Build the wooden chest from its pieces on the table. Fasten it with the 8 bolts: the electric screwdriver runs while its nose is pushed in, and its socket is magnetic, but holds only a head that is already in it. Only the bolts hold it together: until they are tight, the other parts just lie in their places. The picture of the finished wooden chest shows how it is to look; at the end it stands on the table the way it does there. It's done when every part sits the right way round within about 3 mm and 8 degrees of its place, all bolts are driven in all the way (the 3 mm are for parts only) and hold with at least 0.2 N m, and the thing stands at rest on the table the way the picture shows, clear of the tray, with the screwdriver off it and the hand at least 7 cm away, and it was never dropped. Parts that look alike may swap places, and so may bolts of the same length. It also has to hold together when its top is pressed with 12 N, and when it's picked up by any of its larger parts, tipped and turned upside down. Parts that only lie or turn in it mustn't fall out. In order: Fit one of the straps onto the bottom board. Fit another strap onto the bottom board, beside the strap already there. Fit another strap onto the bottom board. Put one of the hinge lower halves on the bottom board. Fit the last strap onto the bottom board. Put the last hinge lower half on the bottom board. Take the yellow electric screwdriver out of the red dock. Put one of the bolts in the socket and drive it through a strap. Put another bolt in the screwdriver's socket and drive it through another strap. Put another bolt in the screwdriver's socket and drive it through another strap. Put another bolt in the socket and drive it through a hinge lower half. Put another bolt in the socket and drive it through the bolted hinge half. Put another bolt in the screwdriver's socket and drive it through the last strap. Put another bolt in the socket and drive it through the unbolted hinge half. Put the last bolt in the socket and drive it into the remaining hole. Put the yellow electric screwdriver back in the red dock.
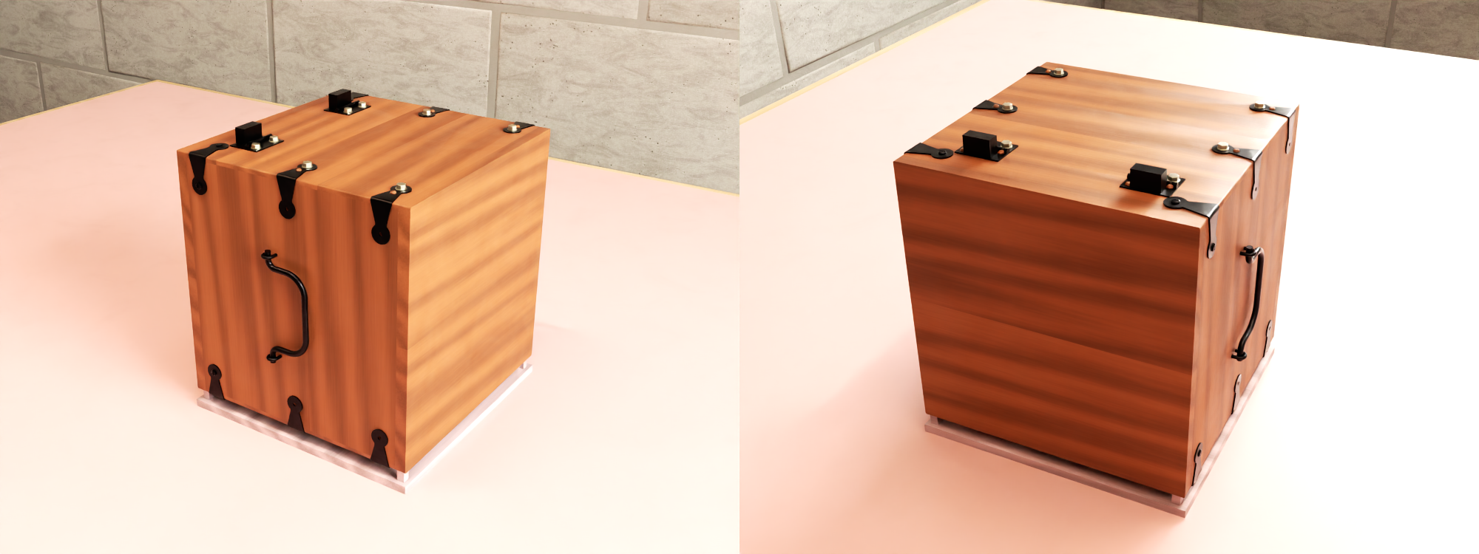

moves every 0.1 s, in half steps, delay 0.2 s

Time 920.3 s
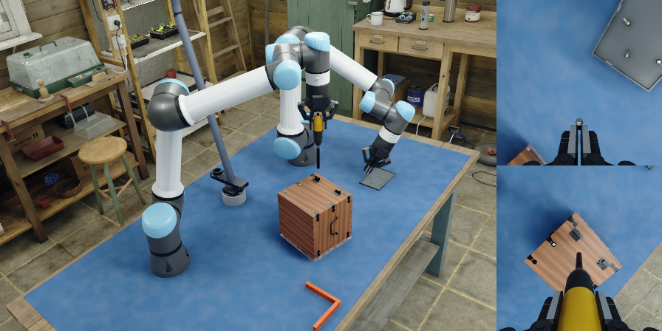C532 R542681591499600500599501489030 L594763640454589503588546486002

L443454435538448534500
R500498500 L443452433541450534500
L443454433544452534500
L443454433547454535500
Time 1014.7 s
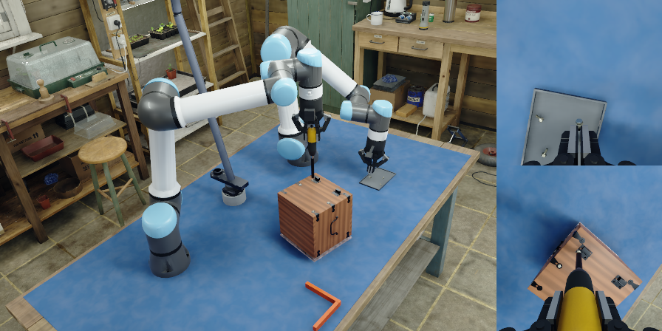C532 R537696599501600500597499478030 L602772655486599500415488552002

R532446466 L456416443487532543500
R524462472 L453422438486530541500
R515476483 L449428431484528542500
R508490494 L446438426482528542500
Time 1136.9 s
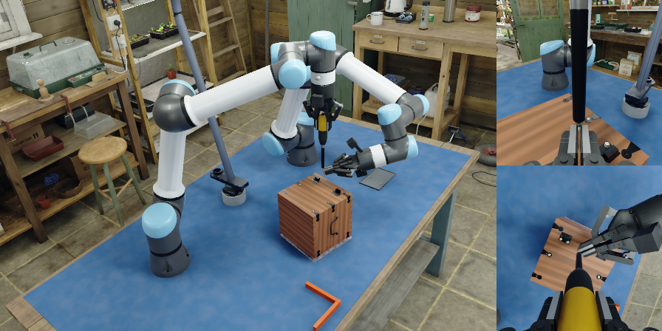C532 R545681590499600500587500451030 L548726590403525501501500600002

R500502500500508500500
R500502500500510500500
R500502500500512500500
R500502500500512500500
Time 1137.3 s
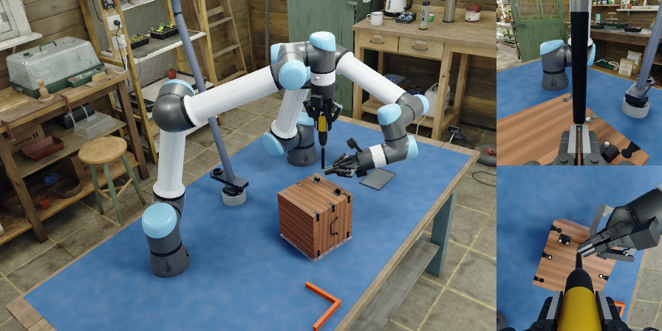C532 R545682590499600500584500445030 L547726590403526501501500600002

R500500500500512500500
R500500500500512500500
R500502500500512500500
R500500500500512500500
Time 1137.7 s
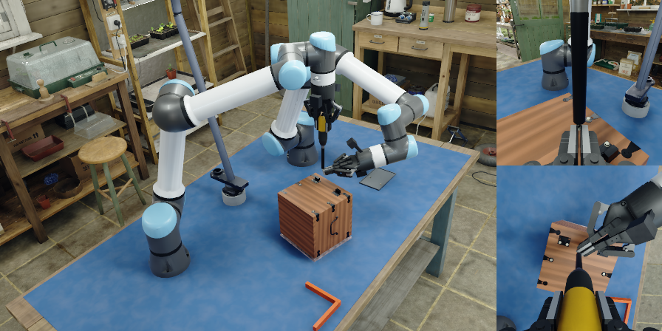C532 R545682590499600500578500438030 L547726590403526501501500600002

R500498500500512500500
hold
hold
hold
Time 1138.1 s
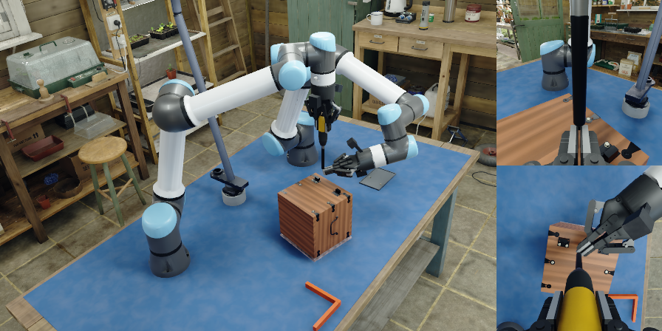C532 R545682590499600500572500431030 L547726590403525501501500600002

hold
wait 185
L500502500500500500514
L500502500500500500503
hold
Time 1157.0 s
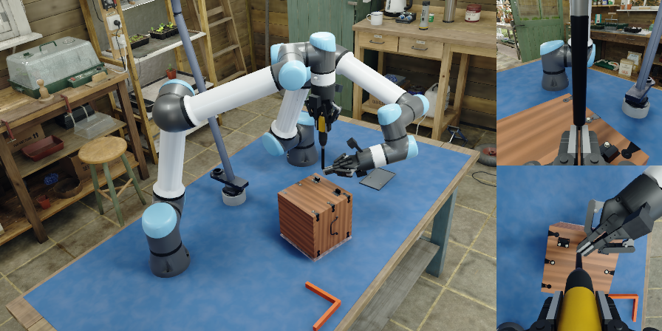C532 R545682590499600500572500431030 L548726590403525501501500600002

hold
hold
hold
L503500500
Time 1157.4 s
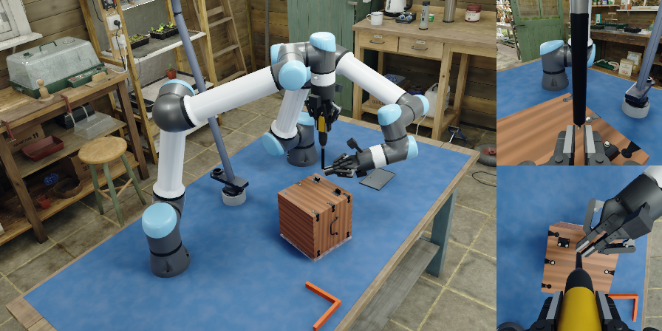C532 R545682590499600500572500431030 L548726590403525501501500600008

L507500500
R500496500 L518502504502500499500
R499494498 L530502512504500495500
R490496497 L539504528504498489500
R476500495 L549506548507496480500
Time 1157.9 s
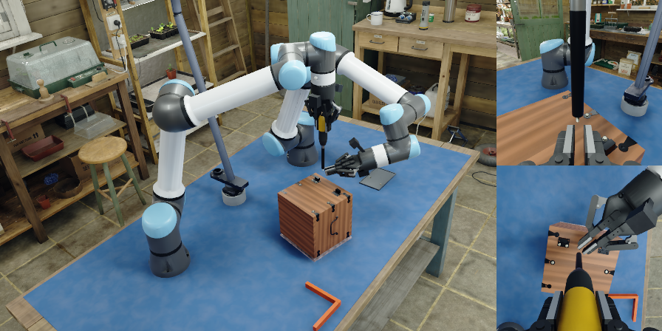C532 R545682590499600500572500431030 L550727591404526501501499600008

R454508492 L555508566509496473500
R430516488 L560510578513496467500
R413522486 L559514583513494465500
R402526484 L560516585514492462500
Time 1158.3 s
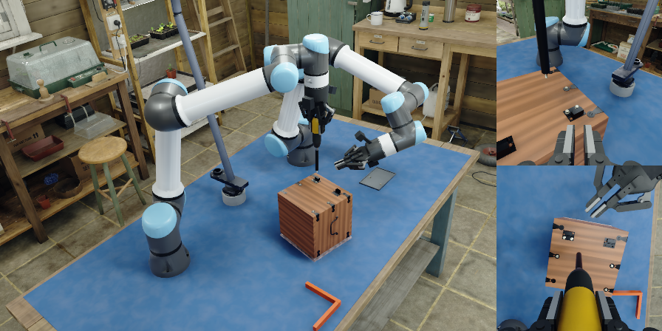C532 R537683588499600500572500431030 L561728602409541501498493600008

R407530483 L560520585514492462500
R417534483 L558524586514492462500
R436536489 L558530586514490462500
R460532493 L560536585512490460500
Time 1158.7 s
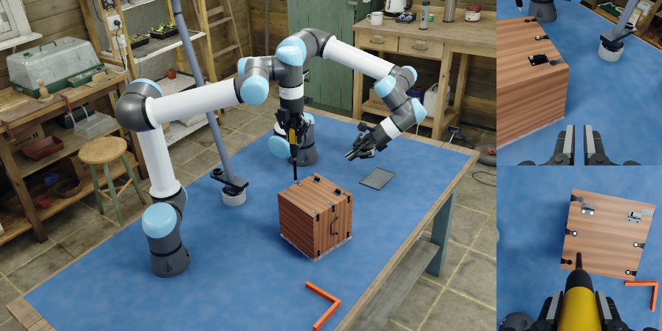C532 R518690585500600500572500431030 L575732621422563500488485598008

R480526497 L559542583511490461500
R494516499 L556546580511490461500
R500508500 L553552575510488460500
L552560571508488461500
